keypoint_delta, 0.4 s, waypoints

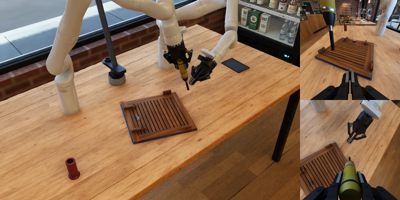R 115 728 1214, 25 95 20, 94 -19 -28, 33. L 192 906 1344, -69 47 -55, -62 0 78, 2. Camera 1770, -2 61 80, 100 4 0

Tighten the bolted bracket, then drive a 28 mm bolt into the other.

R481506549532489516512487520 L500499499503502498497502505
